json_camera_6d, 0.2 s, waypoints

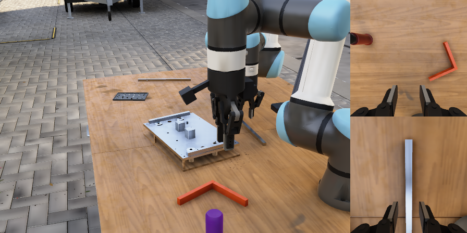R 261 -15 1529, 3 93 38, 97 -12 21, 33. L 106 39 877, 3 93 38, -23 -36 90, 34. Camera 1393, -4 -93 -38
{"right": {"position": [0.261, -0.015, 1.529], "rotation": [-0.234, -0.359, 0.904, 0.972, -0.115, 0.206], "gripper": 0.033}, "left": {"position": [0.106, 0.039, 0.877], "rotation": [-0.972, 0.117, -0.204, -0.233, -0.360, 0.903], "gripper": 0.034}}

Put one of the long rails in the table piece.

{"right": {"position": [0.262, 0.012, 1.541], "rotation": [-0.237, -0.361, 0.902, 0.971, -0.116, 0.209], "gripper": 0.033}, "left": {"position": [0.106, 0.039, 0.877], "rotation": [-0.972, 0.116, -0.205, -0.234, -0.361, 0.903], "gripper": 0.034}}
